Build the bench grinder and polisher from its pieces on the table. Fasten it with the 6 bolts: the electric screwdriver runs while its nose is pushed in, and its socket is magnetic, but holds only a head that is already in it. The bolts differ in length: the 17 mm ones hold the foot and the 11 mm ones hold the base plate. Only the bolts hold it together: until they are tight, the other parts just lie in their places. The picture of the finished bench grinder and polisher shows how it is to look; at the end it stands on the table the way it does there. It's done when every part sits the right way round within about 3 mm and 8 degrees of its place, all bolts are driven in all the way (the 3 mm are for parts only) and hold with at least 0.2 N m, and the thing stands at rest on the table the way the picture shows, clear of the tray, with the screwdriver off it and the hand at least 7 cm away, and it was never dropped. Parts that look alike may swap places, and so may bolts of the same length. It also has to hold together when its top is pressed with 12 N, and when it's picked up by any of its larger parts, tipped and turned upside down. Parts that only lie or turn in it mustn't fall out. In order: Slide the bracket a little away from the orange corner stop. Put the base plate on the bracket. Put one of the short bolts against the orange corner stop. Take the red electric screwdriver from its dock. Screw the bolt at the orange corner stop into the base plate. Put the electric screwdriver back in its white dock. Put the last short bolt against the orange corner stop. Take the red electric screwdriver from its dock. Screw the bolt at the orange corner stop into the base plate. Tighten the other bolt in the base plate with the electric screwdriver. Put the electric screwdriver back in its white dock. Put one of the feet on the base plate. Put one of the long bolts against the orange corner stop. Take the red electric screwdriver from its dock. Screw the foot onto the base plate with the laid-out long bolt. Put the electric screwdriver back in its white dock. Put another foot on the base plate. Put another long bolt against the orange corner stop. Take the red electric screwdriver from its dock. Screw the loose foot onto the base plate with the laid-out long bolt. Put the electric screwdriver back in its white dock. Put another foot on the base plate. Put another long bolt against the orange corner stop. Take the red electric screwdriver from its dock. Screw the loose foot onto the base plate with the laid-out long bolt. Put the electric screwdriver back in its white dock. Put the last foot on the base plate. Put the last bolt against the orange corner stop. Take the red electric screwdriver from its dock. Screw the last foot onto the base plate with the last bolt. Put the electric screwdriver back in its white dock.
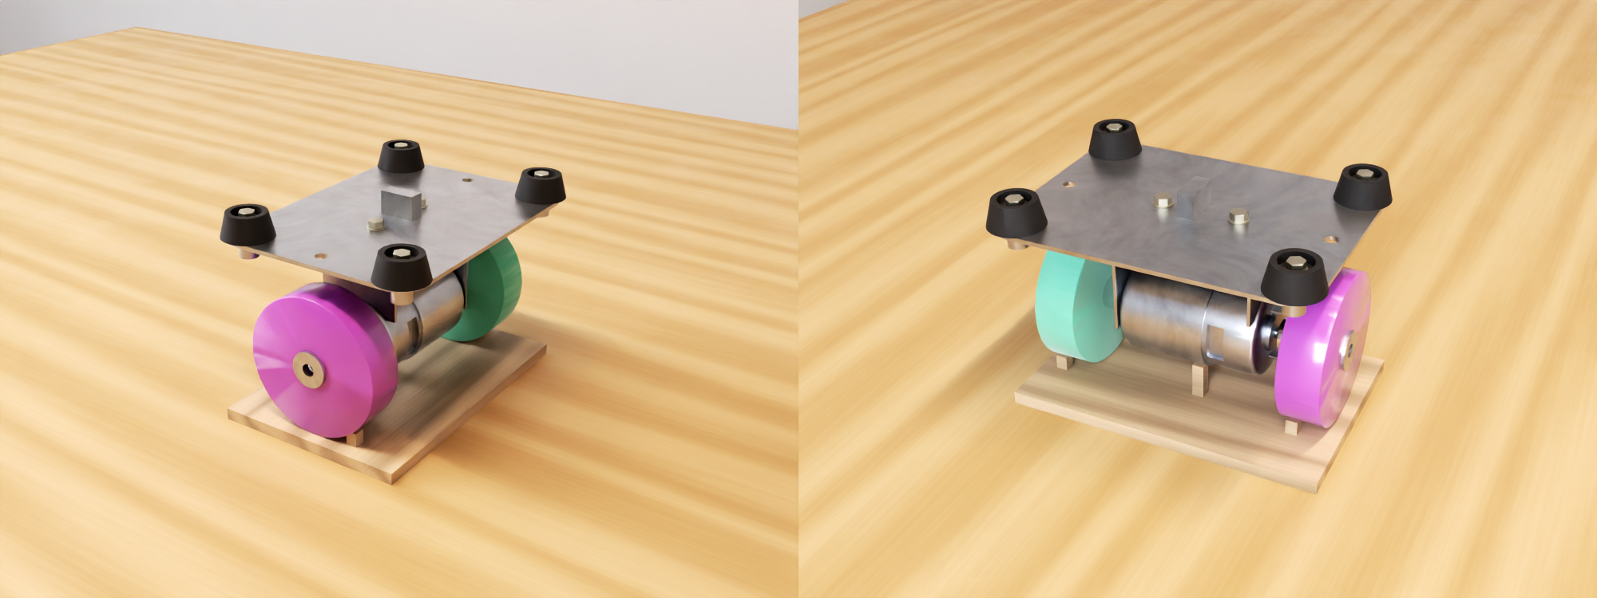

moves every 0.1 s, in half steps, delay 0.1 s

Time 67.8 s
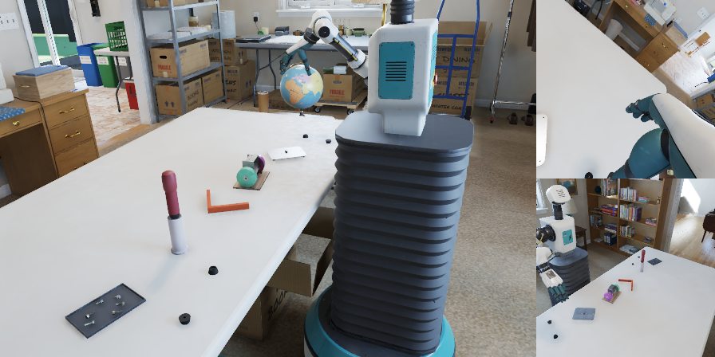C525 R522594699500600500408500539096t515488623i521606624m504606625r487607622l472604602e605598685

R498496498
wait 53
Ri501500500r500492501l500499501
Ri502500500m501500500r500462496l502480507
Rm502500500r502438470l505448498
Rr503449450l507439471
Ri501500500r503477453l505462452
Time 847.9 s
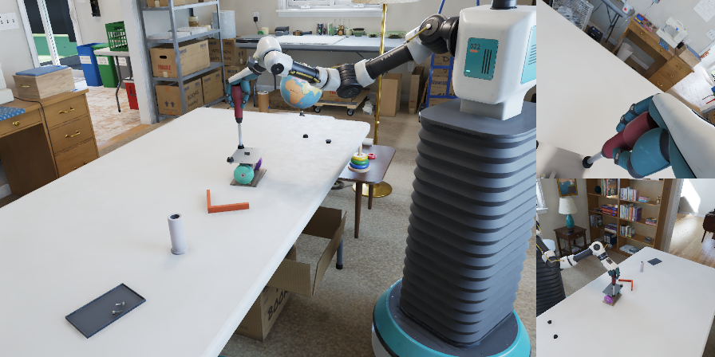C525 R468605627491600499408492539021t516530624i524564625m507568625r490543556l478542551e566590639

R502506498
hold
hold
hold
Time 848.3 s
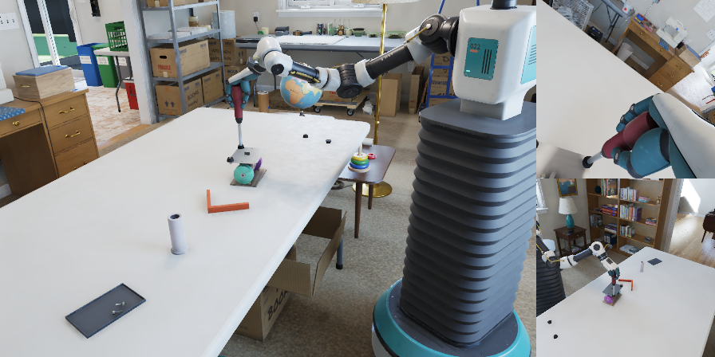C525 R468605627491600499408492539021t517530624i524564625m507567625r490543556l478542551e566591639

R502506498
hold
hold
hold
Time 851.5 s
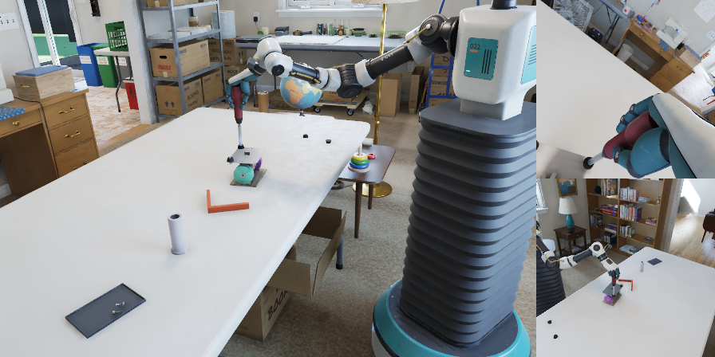C525 R467606627490599499408491539020t517531624i524563625m505568625r490543556l478542551e567591640

hold
hold
hold
hold
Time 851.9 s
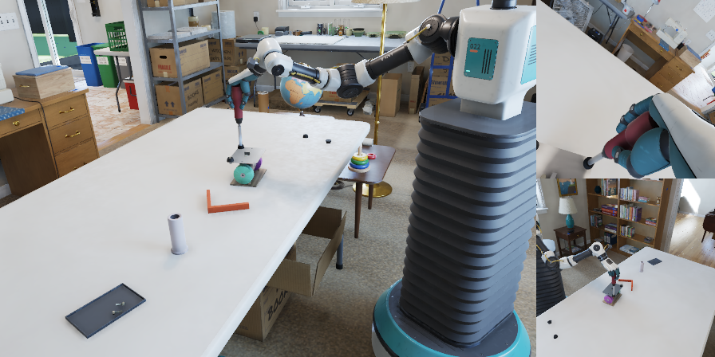C525 R467606627490599498408491539020t517531624i524563625m505568625r490543556l478542551e567591640

Rm501480491
hold
Rt499527488
hold
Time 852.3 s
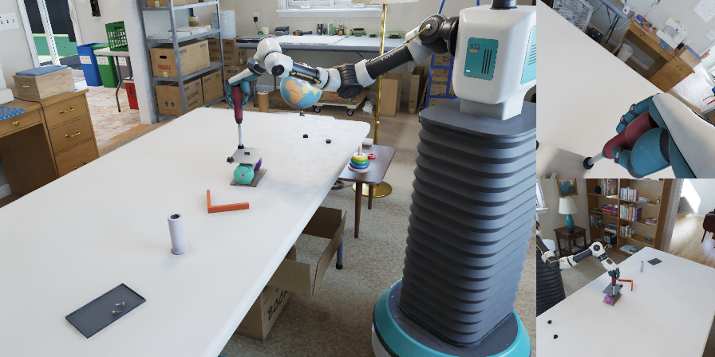C525 R467606627490599499408491539020t516531624i524563625m506569625r490543556l478542551e567591640

hold
Rt501528489i498489497
hold
hold
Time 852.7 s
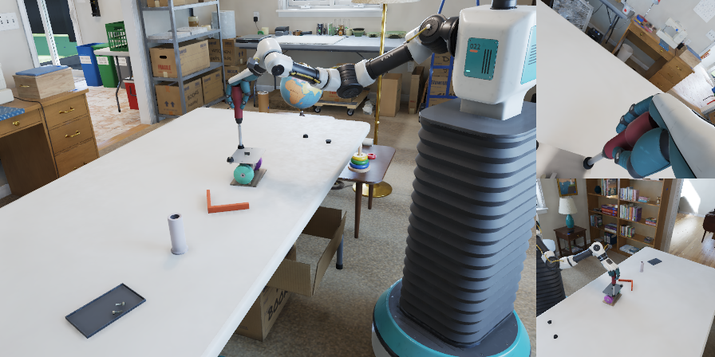C525 R467606627490599499408491539020t516530623i524562625m507568625r490543556l478542551e567591640

hold
hold
hold
hold
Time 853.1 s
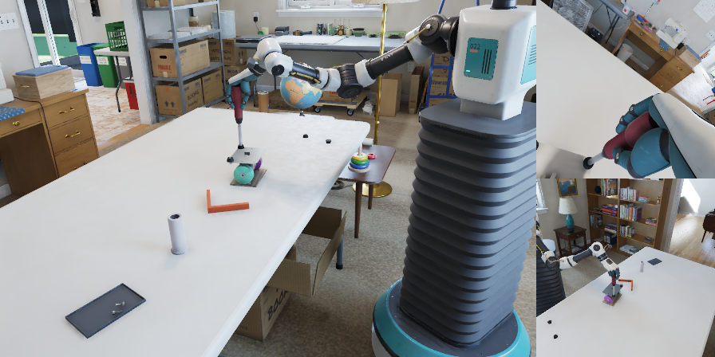C525 R467606627490599499408491539020t516530624i525562625m507568625r490543556l478542551e567591640

hold
hold
R504502499t501526491i497491497m499482493
R504494499t501524491i497492497m499483493
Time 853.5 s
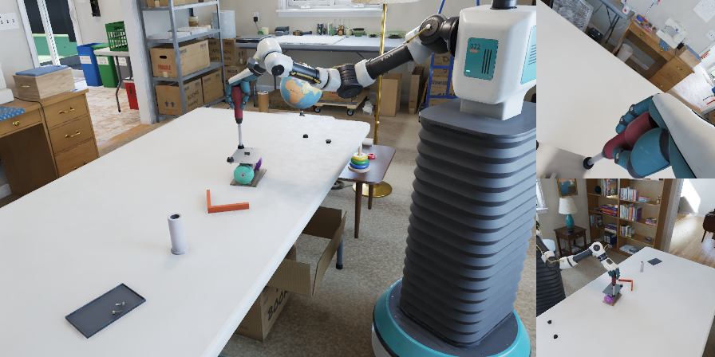C525 R467606627490599499408491539020t516530624i524562625m507568625r490543556l478542551e567591640

R504486499t500522492i498493497m499484493
R504482501t500521493i498493498
R504472501t500520493
R504460499
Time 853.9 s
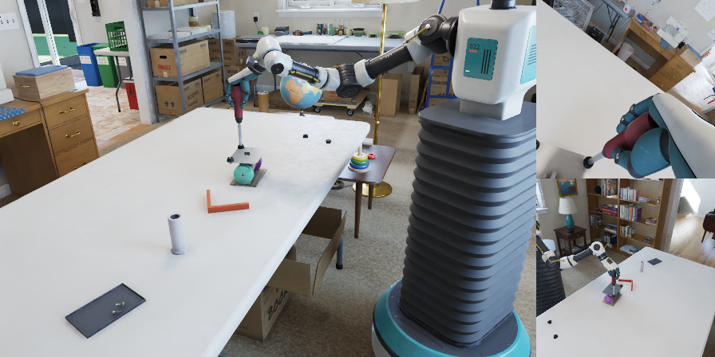C525 R467605627491600498408493539021t516530624i524563625m506569625r490543556l478542551e566590639

R506462493500498500500t500520494i499493498m500484494
R504472482500494498500t501519494i499494498
R501484465499488496500
R498494451497482493500m500485494
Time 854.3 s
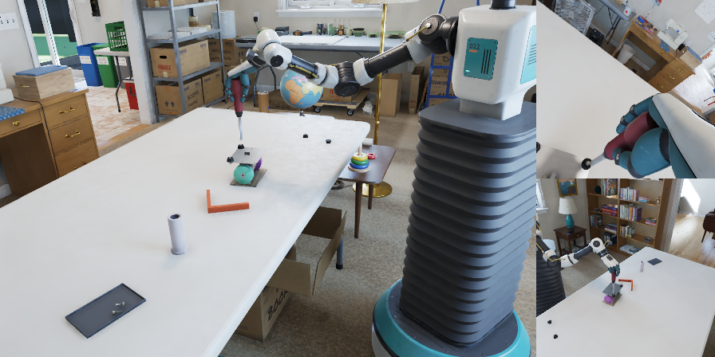C525 R467599625492600498407493537021t515530624i524562625m506568625r490543556l478542551e564589635

R496502430495474493500
R496504411495468493500
R496502399497464493500
R499496396497462495500
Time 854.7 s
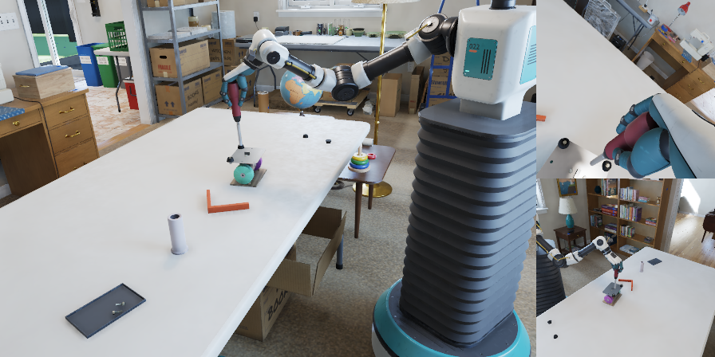C525 R466600609499600494402500517021t515530624i524562625m507568625r490543556l478542551e560590622

R501490394496462497500t502519494
R505486395496464499500
R507480393496464501500i499495499
R511476396498462502500
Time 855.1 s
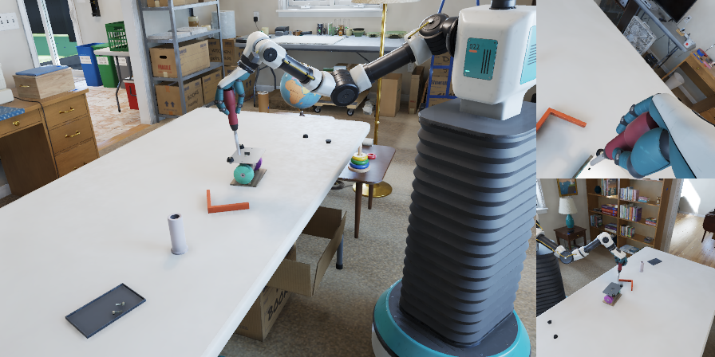C525 R466599587503600492400502490021t515530624i524562625m507568625r490543556l478542551e557588607

R513470395497462504500
R515466395499464504500i499495498
R517462397499464506500t502520494
R518460400498466508500
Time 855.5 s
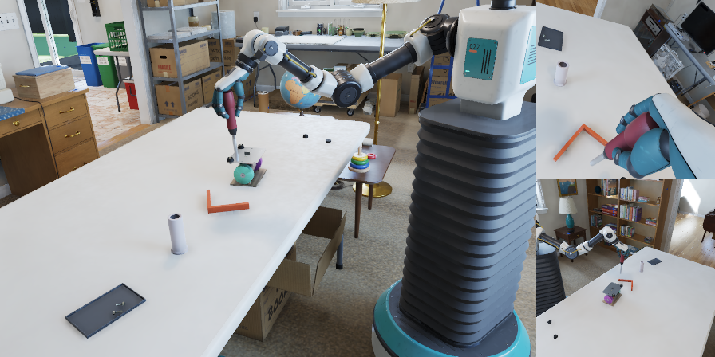C525 R468594564503600492407500464021t515530624i524562625m507568625r490543556l478542551e556584593

R518462410498468508500
R517462424498472508500
R515468446499480506500
R512476462499486504500t502519493
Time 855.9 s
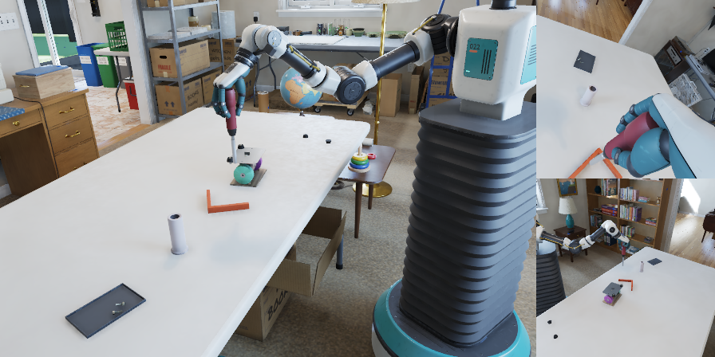C525 R471588547500600492417495444021t516530624i524563625m507568625r490543556l478542551e557579583

R508484479500492502500
hold
hold
Rt500519494
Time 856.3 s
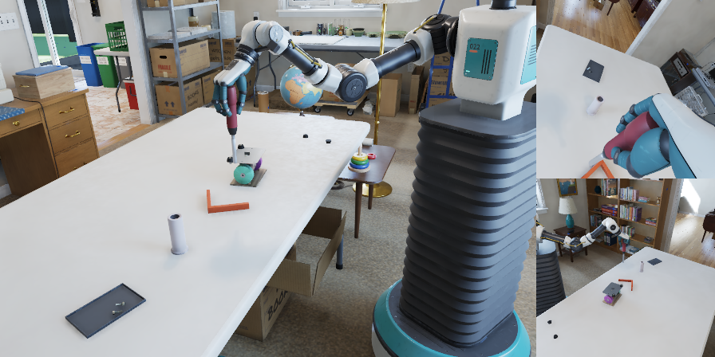C525 R471586543499600491420494440021t517530624i524563625m507568625r490543556l478542551e557578581

hold
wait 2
B502500500
B507502500
B514503500
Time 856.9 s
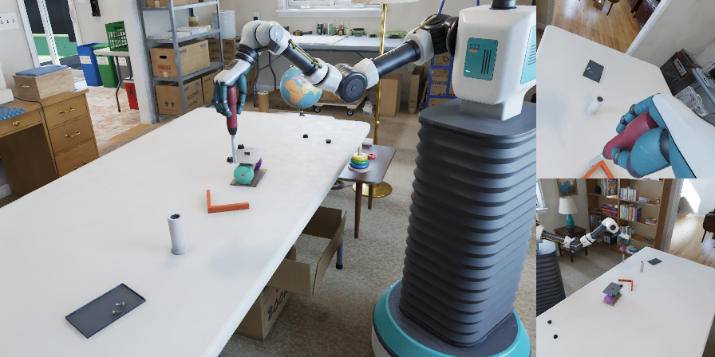C525 R471586543499600491420494440021t517530624i524563625m507568625r490543556l478542551e556578580

B521505500
B528506499
B534507499
Rt499519494 B538508500
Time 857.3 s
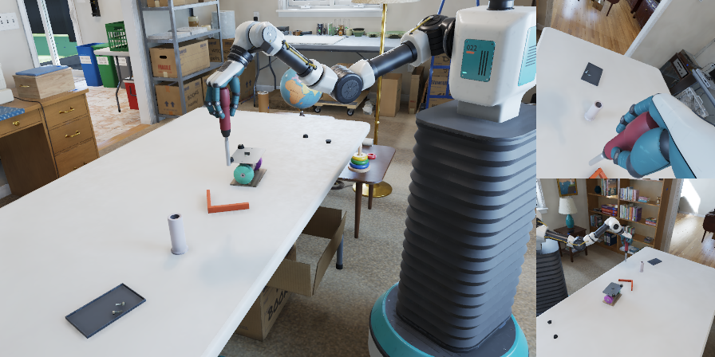C525 R464586535499600491420494440021t517530624i524563625m507568625r490543556l478542551e548578571

B541509500
B543510499
B545510499
B544510499
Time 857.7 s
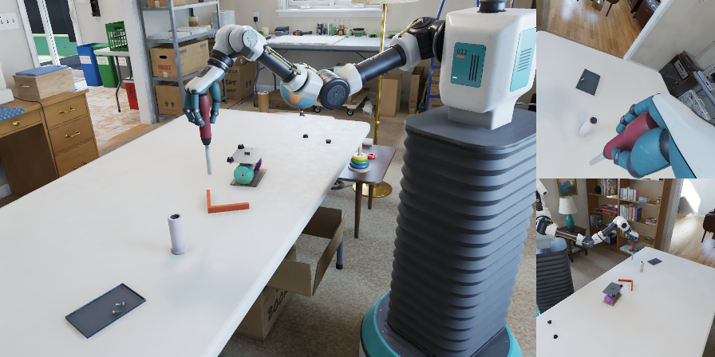C525 R452586521499600491420494440021t516530624i524563625m507568625r490543556l478542551e536578557

B543509499
B540509499
B536508500
B531507500
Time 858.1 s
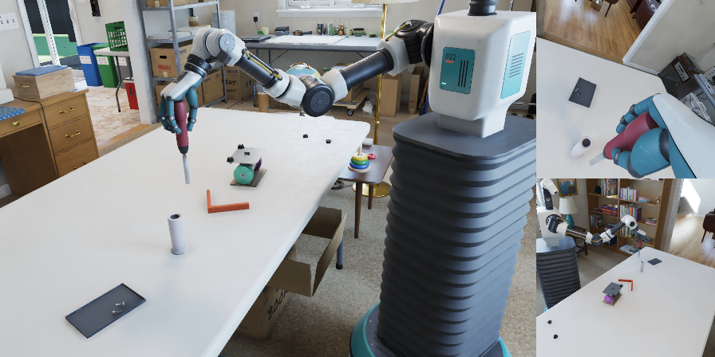C525 R440586507499600491420494441021t516530624i524563625m507568625r490543556l478542551e525578544

R508492502 B526505500
B519504500
Rt500520493i499496499 B512503500
hold
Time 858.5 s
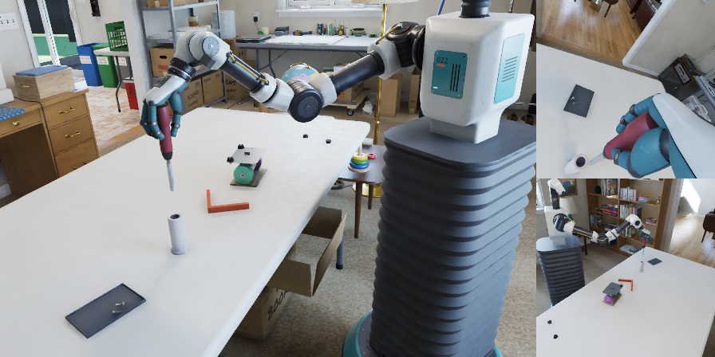C525 R433586499499600491420494441021t516530624i524563625m507568625r490543556l478542551e519579538

hold
Ri499495499
hold
hold
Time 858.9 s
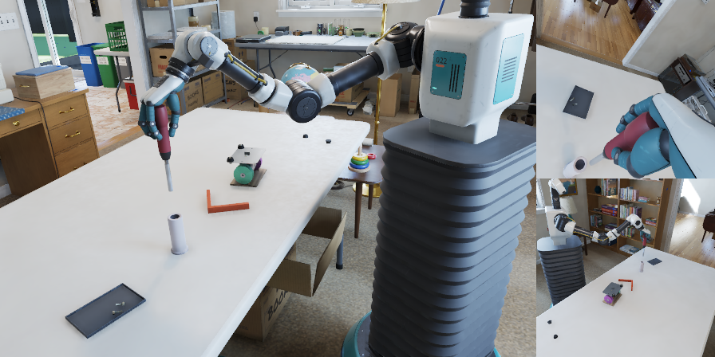C525 R434586500499600491420494441021t516530624i524563625m507568625r490543556l478542551e519578537

hold
hold
hold
hold
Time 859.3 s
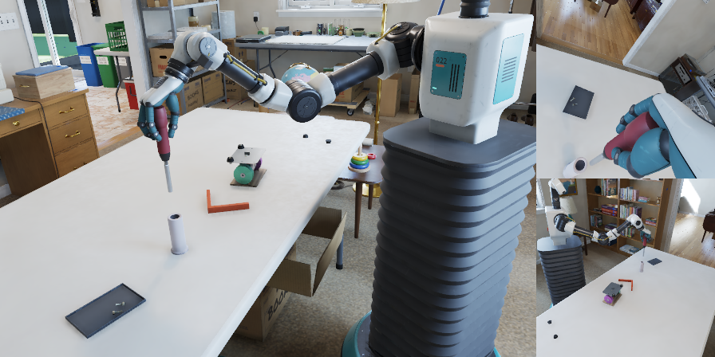C525 R433586499499600491420494441021t516530624i524563625m507568625r490543556l478542551e519578537

hold
hold
hold
R504496499
R504502499
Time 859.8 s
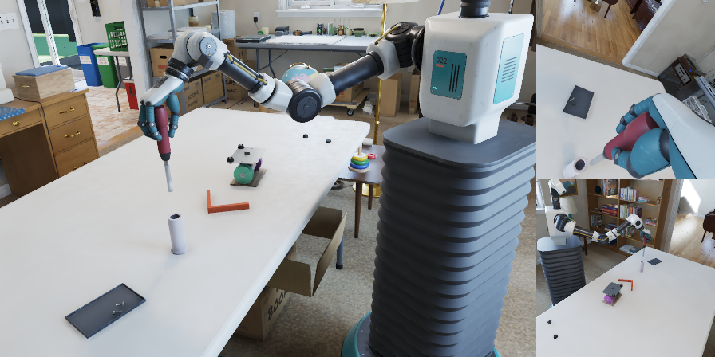C525 R433586499499600491420494441021t516530624i524563625m507568625r490543556l478542551e519578537

R503512496
R503522496
R503530496
R502534498500500502500
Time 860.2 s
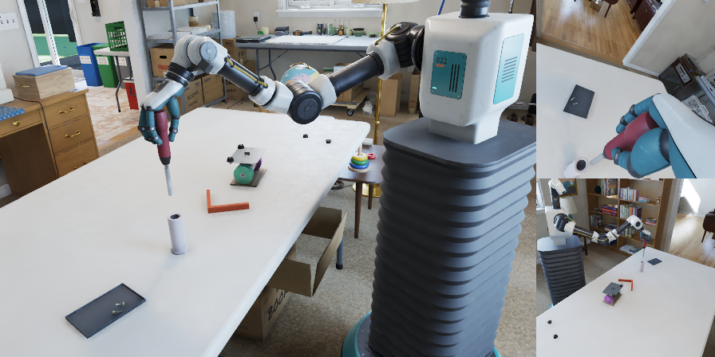C525 R433590498499600491420494441021t516530624i524563625m507568625r490543556l478542551e520581538

R502532498
R504526501
R504518501
R504510501
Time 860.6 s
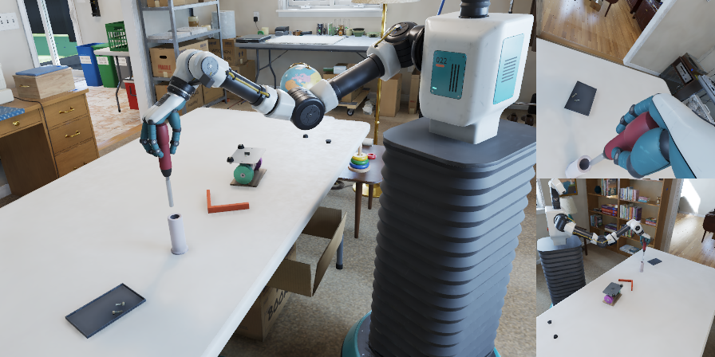C525 R433598498499600491420493441021t516530624i524563625m507568625r490543556l478542551e521585539

R504504499
hold
hold
Rm499485493
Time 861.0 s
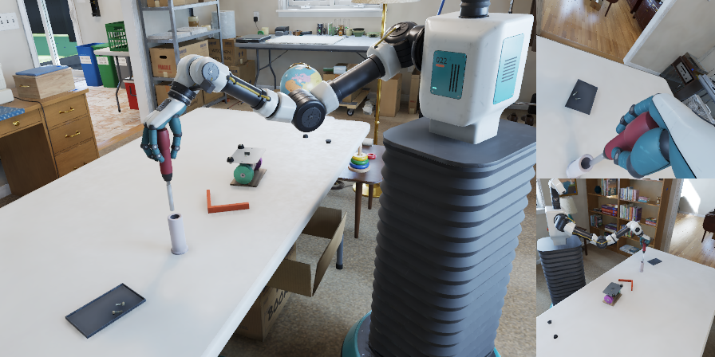C525 R433600498499600491420493441021t516530624i524563625m506568625r490543556l478542551e522586539

hold
hold
Ri499496499m499485494
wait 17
Rt499520494
R504496501
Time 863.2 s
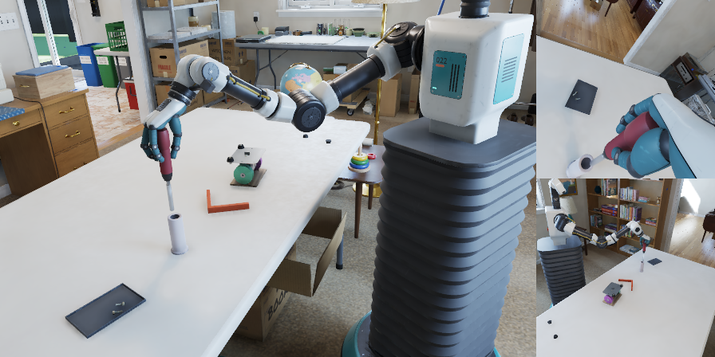C525 R433600498499600491420493441021t516530624i524563625m506568625r490543556l478542551e522586539

R504500499498498500500
R506506499496498497500t500520493
R506512499496500497500
R506518499496500499500
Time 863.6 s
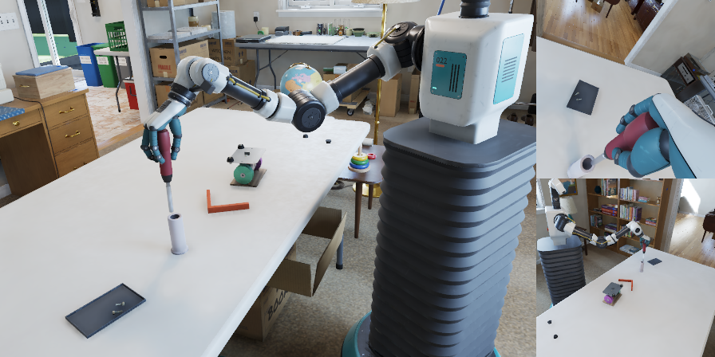C525 R433601498500599489420494440021t515530624i524563625m506568625r490543556l478542551e522587540

R505524497
R502528498
R502536498
R504540501
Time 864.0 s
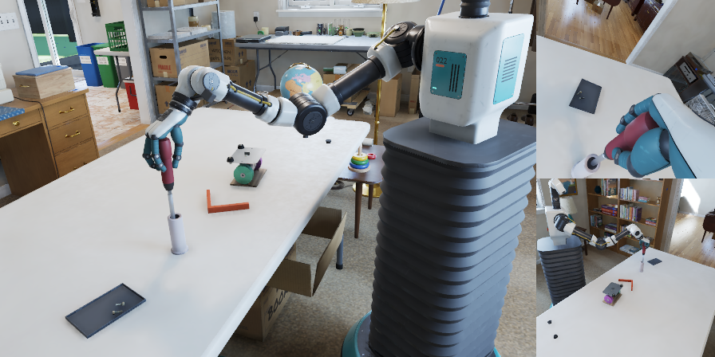C525 R433608498500599488420493440021t515530624i524563625m506568625r490543556l478542551e523590541

R504544501
R504544501
R504542499
R504534499
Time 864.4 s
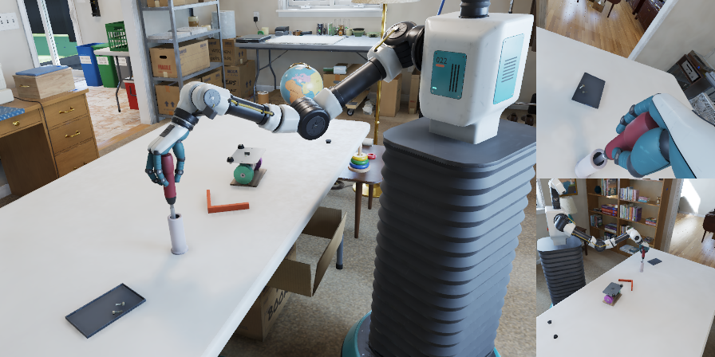C525 R433619498500599488420493440021t515530624i524563625m506568625r490543556l478542551e525594542

R504522499
R504508501
hold
R502494500
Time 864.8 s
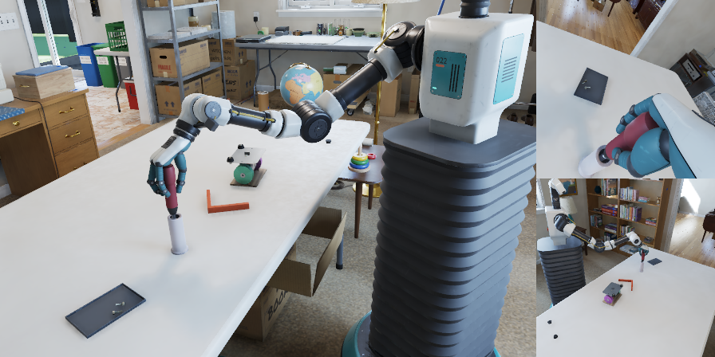C525 R433624498500599488420493440021t515530624i524563625m506568625r490543556l478542551e526595542

hold
hold
hold
R504496499
R504500499
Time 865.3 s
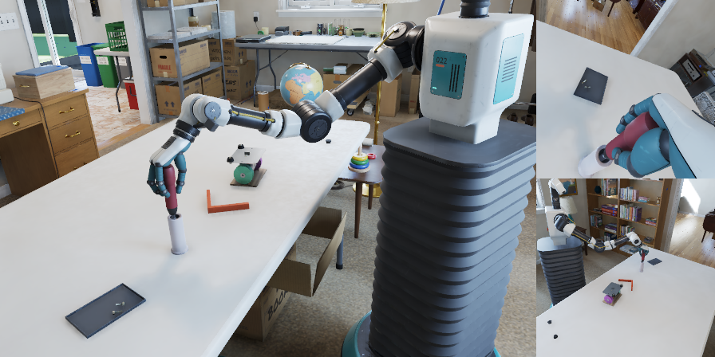C525 R433624498500599488420493440021t515530624i524563625m506568625r490543556l478542551e526595542

R504504501
R504506501
R504506501
R504506501
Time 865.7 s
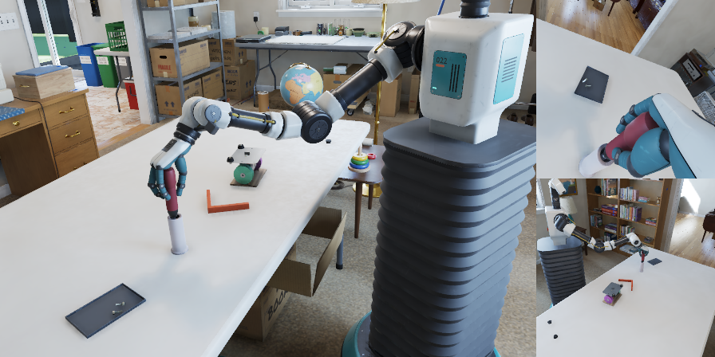C525 R433626498500599488420493440021t515530624i524563625m506568625r490543556l478542551e527596542

R504504499
R502506498
R502506500
R502504500
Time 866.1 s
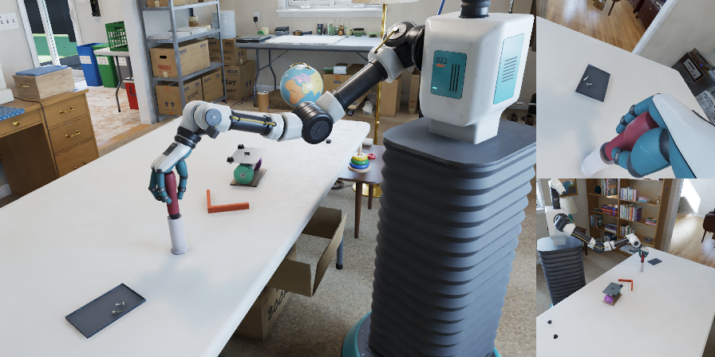C525 R433629498500599488420493440021t516530624i524563625m506568625r490543556l478542551e527596542

R502492500
hold
hold
Rt499520493
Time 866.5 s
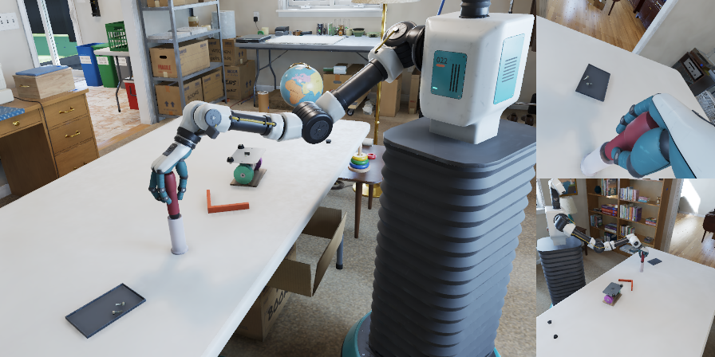C525 R433629498501599488420493440021t516530624i524563625m506568625r490543556l478542551e527596542

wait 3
R502496498500500500500t499511497i499498499m500492497
Rt500501500i500499500m500499500
Rt500498500i500502500m500502500
Rt500497500i500504500m500504500
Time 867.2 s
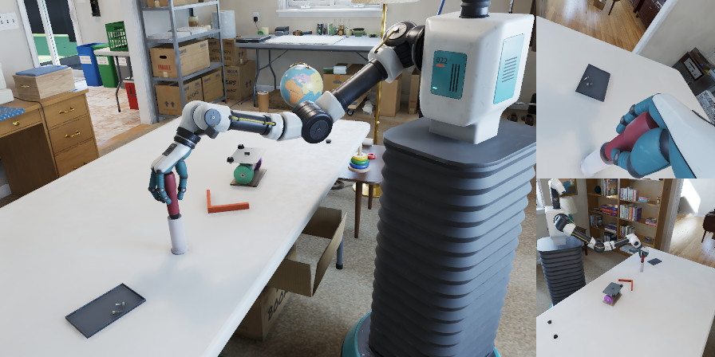C525 R433629498501599488420493440024t517528625i524563625m506569625r490543556l478542551e527595542

R504496501t499495500i500508500m500505500r500499502l500499501
Rt499494500i500507500r500499504l500499504
Rt499497500i500504500m500499500l500499503
Rr500499506l501499505
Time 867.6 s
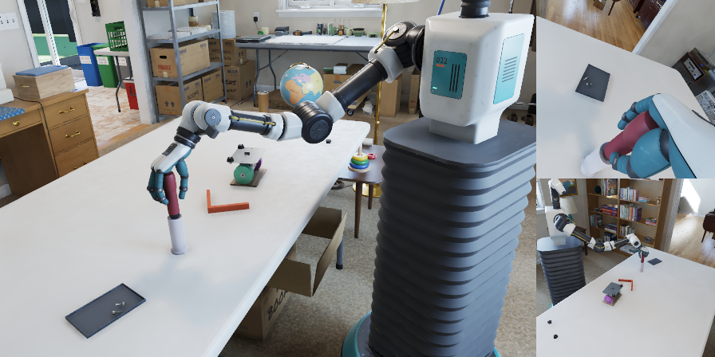C525 R433628498501599488420493440035t516522624i524571625m506573625r490542559l478541554e527596542

Rt499490500i500510500m501508500l500500503
Rt500485500i500515500m501514500r500499505l500500503
Rt500487500r500500502
Rm500506500r500500502l501499502
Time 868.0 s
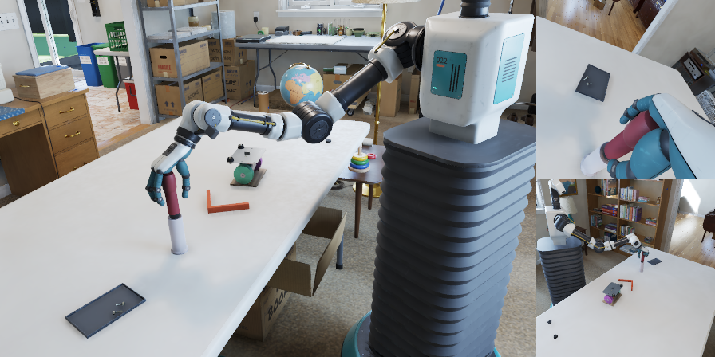C525 R433629498501599488420493440060t515509625i524585625m507584625r490540565l478540558e527596542

Rl501499502
hold
R502494498
R502488500
R504476501
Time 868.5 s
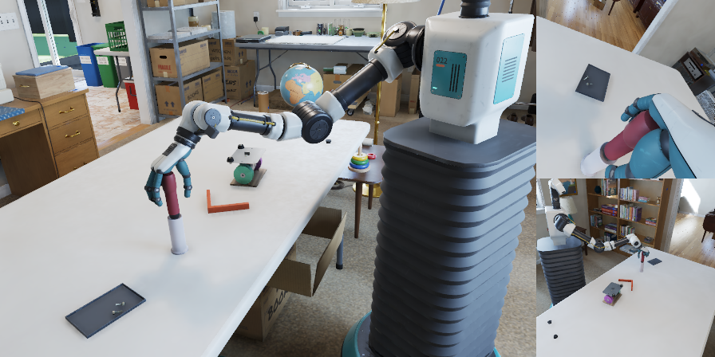C525 R433628498501599488420493440064t515507625i524586625m506586625r490541566l479539559e526595542

R504456501
R504436499
R504416501
R504408501
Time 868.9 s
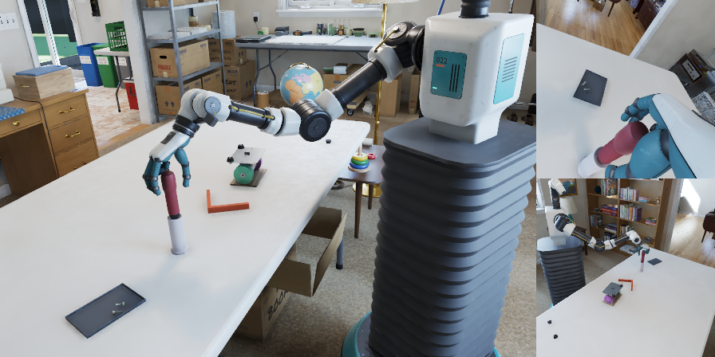C525 R433616498500599488420493440064t515507625i524586625m506586625r490541566l479539559e525593542

R504410501
R504426499
R504446499
R504468499
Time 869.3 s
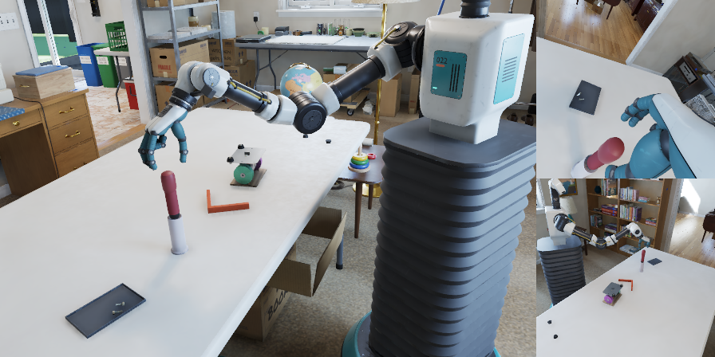C525 R434601498500599488420493440064t515507625i524586625m506586625r490541566l479539559e522587540

hold
R502494500
hold
hold
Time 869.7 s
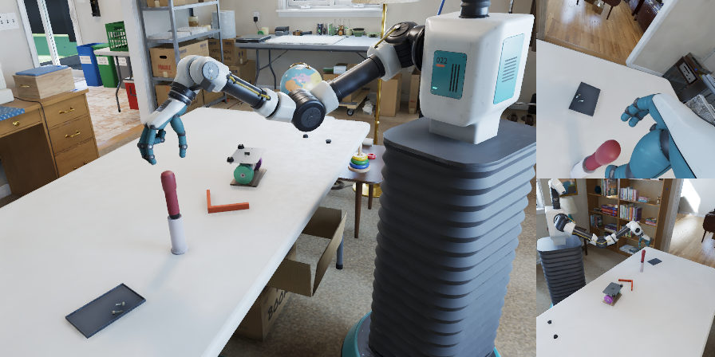C525 R434600498501599488420493440064t515507625i524586625m506586625r490541566l479539559e521586540

R504496499
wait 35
R504494499
R502486500
R502478500t500507500i500493500m500493500
R502472500t500512500i500488500m500488500
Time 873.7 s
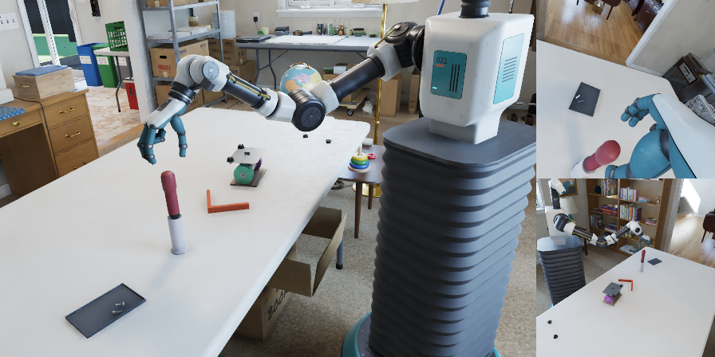C525 R433599498501599488420493440064t515507625i524586625m506586625r490541566l479539560e521585540

R504470501t500511500i500488500m500488500
R504470499t500511500m500495500
R504474499t500503500i500495500m500495500
Rt500503500
